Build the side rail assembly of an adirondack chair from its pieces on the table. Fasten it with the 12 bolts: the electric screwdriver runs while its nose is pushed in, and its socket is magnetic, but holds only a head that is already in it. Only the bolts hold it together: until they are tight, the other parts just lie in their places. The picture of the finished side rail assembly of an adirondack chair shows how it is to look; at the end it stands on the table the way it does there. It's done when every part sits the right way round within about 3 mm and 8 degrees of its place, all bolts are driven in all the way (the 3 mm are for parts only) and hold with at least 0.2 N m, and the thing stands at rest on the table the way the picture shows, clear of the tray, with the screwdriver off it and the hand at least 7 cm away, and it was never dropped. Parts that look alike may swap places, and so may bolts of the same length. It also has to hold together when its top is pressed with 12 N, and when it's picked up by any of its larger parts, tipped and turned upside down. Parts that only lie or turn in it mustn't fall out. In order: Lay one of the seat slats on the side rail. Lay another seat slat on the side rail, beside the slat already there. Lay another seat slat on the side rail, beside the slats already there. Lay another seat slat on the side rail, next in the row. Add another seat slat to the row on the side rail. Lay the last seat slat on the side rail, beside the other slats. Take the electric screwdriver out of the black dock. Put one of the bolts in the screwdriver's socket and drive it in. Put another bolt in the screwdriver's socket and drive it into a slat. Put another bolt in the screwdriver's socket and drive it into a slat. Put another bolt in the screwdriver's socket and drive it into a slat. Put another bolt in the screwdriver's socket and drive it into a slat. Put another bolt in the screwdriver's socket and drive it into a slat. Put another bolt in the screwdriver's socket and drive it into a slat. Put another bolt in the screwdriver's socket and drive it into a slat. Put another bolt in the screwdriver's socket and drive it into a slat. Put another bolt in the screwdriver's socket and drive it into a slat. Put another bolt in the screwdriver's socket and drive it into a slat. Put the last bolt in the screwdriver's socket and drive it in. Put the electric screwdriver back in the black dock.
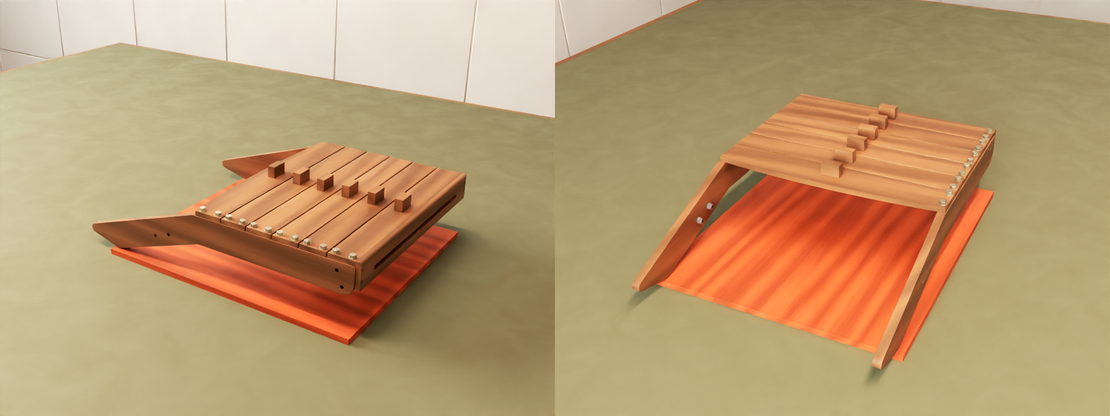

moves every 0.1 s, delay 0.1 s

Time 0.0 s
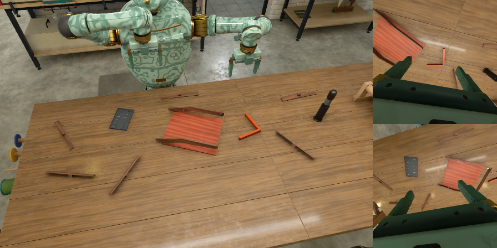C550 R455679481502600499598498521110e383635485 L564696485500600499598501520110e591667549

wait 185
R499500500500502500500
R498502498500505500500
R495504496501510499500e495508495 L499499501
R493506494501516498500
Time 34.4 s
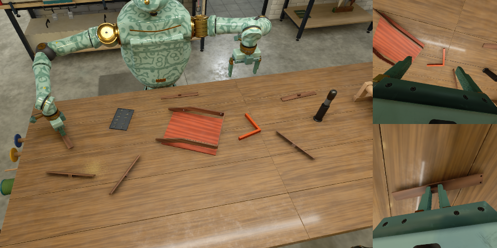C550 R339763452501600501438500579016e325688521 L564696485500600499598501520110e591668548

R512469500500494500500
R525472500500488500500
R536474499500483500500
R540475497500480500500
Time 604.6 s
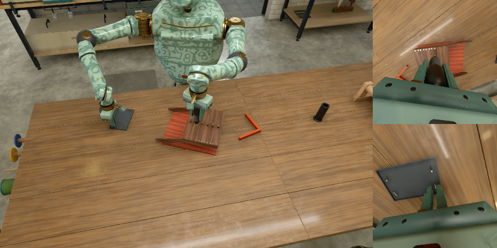C550 R403763465498600498490498401009e377675526 L510707432501600500417500556034e554675483

R500506500
hold
hold
R500501501500500500497
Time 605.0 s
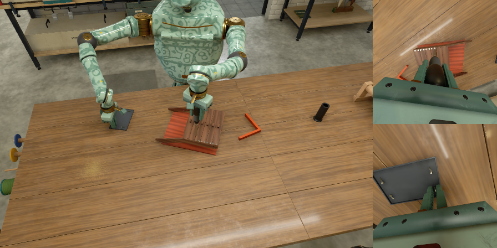C550 R403767465498600498490498401009e378677525 L510707432501600500417500556034e554674483

hold
R500501502501500500500
hold
R501500501
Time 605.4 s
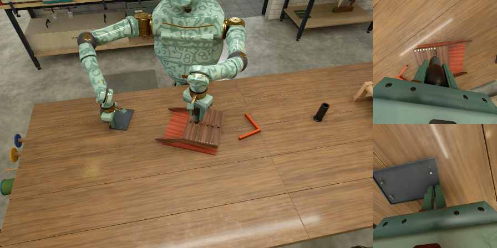C550 R403767465498600498490498401006e378677525 L510707432501600500417500556034e554675483

R502497502
R504496504
R506496505
R507498506
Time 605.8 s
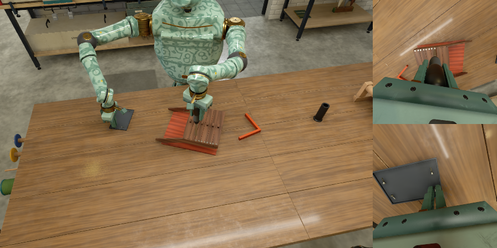C550 R403766466498600498490498401006e378676525 L510707432501600501417500556034e554675483

R505502505
R504503503
hold
R501500501500500500504
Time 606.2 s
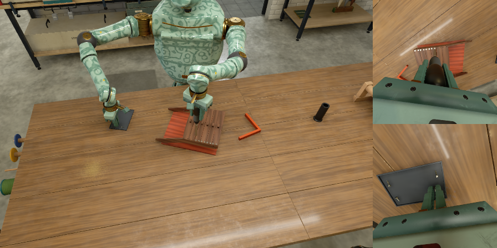C550 R406767468498600498490498401006e378676526 L510707432501600500417500556034e554675483

hold
R500498501
R500494501
R499491501e496500504
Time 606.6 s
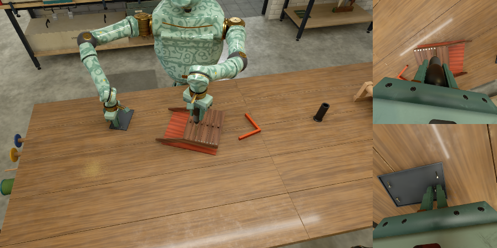C550 R406766468498600498490498401010e378676526 L510707432501600500417500556034e554675483

R497488501
R495486501
R494485501
R495488502
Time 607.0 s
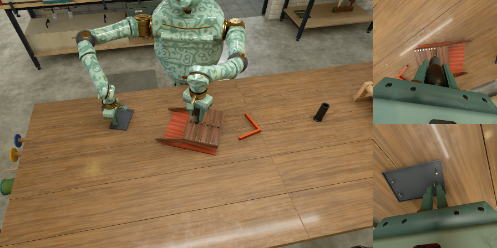C550 R405762468498600498490498401010e376675528 L510707432501600501417500556034e554675482

hold
L500499500
hold
R500499501
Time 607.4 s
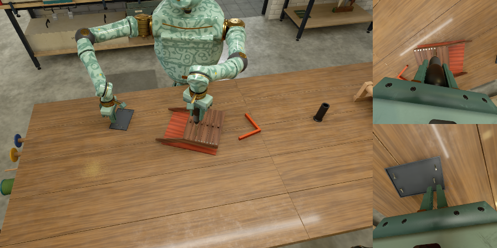C550 R403759468498600498490498401010e375674529 L510707432501600501417500556034e554675483

hold
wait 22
R500504500
R500511500500501500500
R501515500500502500500
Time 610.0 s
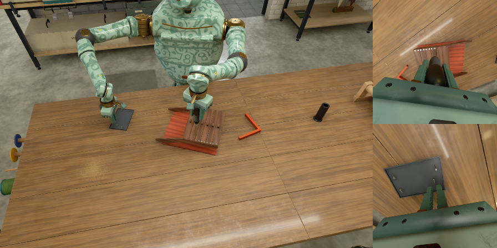C550 R403760468498600498490498401010e375674529 L510707432501600500417500556034e554675483

R501514500
R501511501
R501508501
R500505500
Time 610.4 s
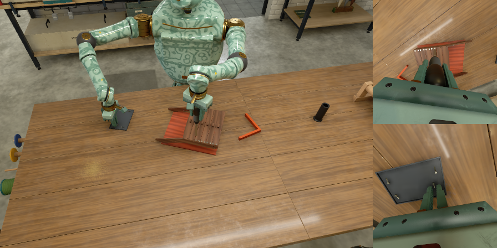C550 R404766468498600499488498401010e376677527 L510707432501600500417500556034e554675483

hold
hold
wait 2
R500500501500500500497
hold
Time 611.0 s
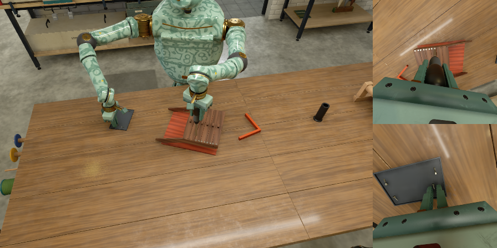C550 R404767468498600498488498401010e376678527 L510707432501600500417500556034e554675483

R500499501500500500497
hold
hold
hold
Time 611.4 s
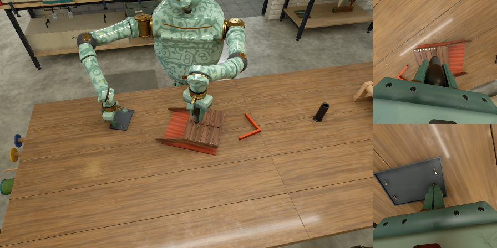C550 R403768468498600499488498401001e376678527 L510707432501600500417500556034e554675483

hold
R501499500499500500508
hold
R500499501500500500500
hold
R500500501500500500508
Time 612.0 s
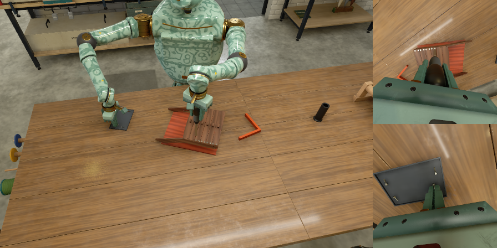C550 R404767468498600498488498401002e376678527 L510707432501600500417500556034e554675483

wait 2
R500499500
hold
R500497501
R501489501
R503480502500500499500 L498498503500499500500
R508473505501500497500 L494498508500497500500
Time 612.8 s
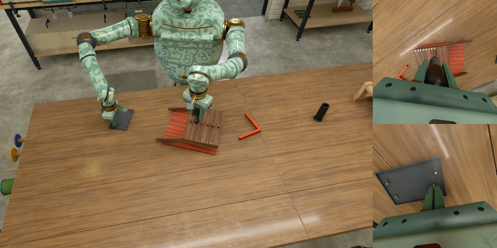C550 R404766468498600498488498401002e376677527 L510707432501600501417500556034e554675483

R515470509501499493500 L487498515500495500500
R526470514501497487500 L479498524500493500500
R535473517501497480500 L473498531500491500500
R538484518501496474500 L469498534500489501500
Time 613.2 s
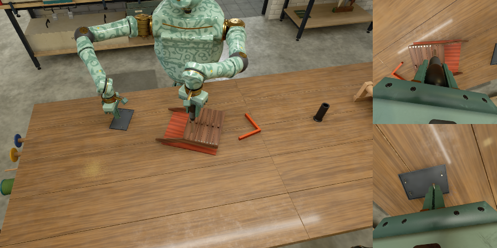C550 R411753471509600499490500401002e373673532 L504707438501600500413501550034e554675483

R538493517501496470500 L467499535501488501500
R535496516501496469500 L466499537501488500500
R530496515500496468500 L466498538500489500500
R526496513500497468500 L467498537500489500500
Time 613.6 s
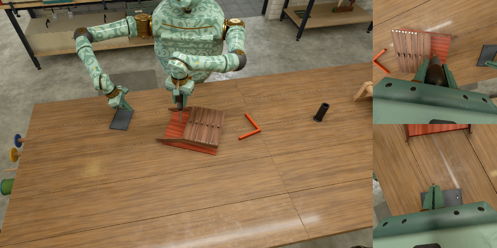C550 R427748478549587502497504400002e369679540 L489707454501600501406500534034e551672483

R524497511499498468500 L467498537501488500500
R522499510499498468500 L467499537501488500500
R519500509499498469500 L468499537500488501500
R519501508498499469500 L468499538500489501500
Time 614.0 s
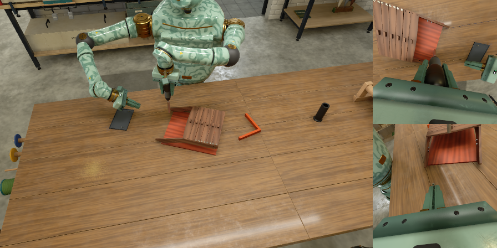C550 R438747484583555505504503400002e368689543 L474707470501600501401501516034e543667485

R521503507498499470500e509527492 L468499538500489500500
R526504506499500477500 L468499536500489500500
R529504506499500485500 L472500532500490501500
R526503505500500493500 L482505521500493501500
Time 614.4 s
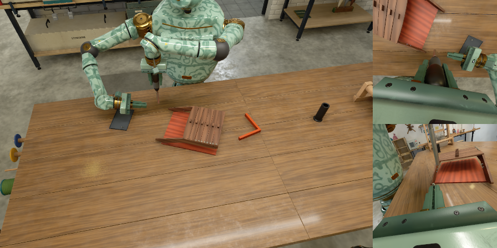C550 R448748486598517506506499400002e371701540 L460707486501600501400501499034e532663490

R520502503 L491508511500497500500
R510501501
L500500501
hold
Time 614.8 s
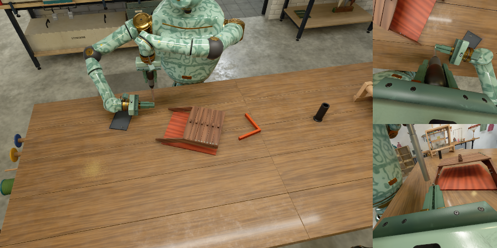C550 R456749488599511506506498400002e373704539 L454710493500600501400500492034e527663492

hold
hold
Re501506504
R501500501e501514509 Le500504499
Re502518512 L500499501
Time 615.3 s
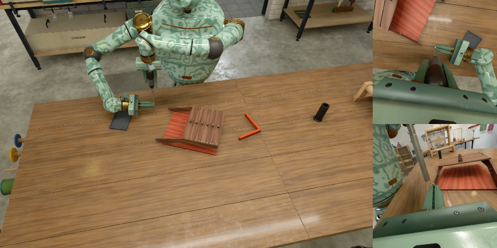C550 R456749488599511506506498400002e373705539 L454710492500600501400500493034e527663492

Re503520513
Re504520512
Re505520512
Re506520512
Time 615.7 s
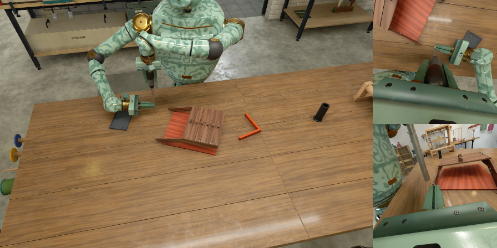C550 R457749488599511506506498400002e374714545 L454710493500600501400500493034e527664492

R501499500499500499500e508521511
Re510522511
R500499501500500500500e511523511
Re513524511
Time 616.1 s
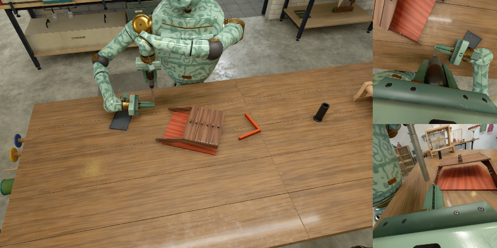C550 R457749487599510505506498400002e378723550 L454710492500600501400500493034e527664492

Re516524510
Re518524508
Re521524507
Re522523506
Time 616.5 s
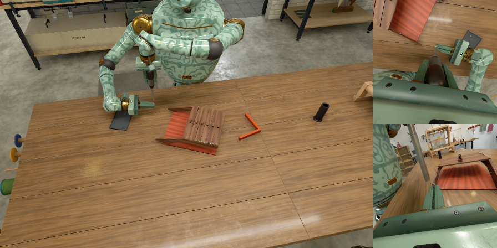C550 R456749488599511505506498400002e385733554 L454710493500600501400500493034e527664492

Re516515503
hold
hold
hold
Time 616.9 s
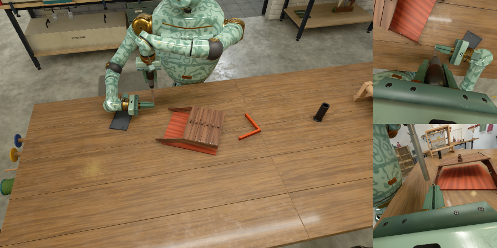C550 R456749488599511505506498400002e391740556 L454710492500600501400500493034e527664492

hold
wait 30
L500501497
L501503494
R500500500 L501505494
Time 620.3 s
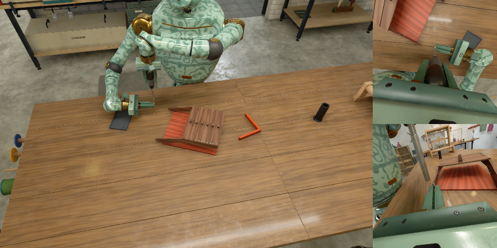C550 R456749488599511505506498400002e391740556 L454710492500600501400500493034e527665492

L501505497
L501504499
L500503500
L500504501
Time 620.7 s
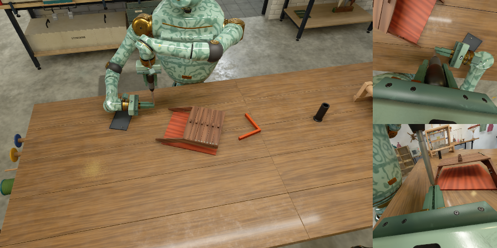C550 R456749488599511505506498400002e391740556 L454713490500600501400500493034e527667491

L500507502
L501507501
L501506501
L500505501
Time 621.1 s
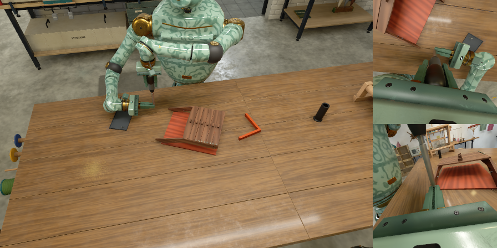C550 R456749488599511505506498400002e391740556 L454715490500600501400500493034e527668491

R501497500500500499508
L500499501
L501495501
R500497501 L500496501
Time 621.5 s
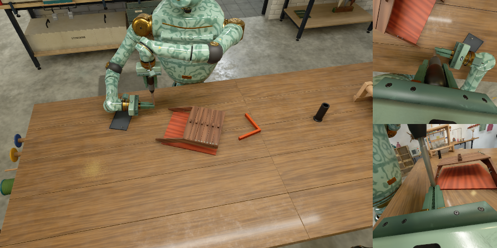C550 R456749487599511505505498400002e391740556 L454715490500600501400501492034e527668491

hold
hold
hold
hold
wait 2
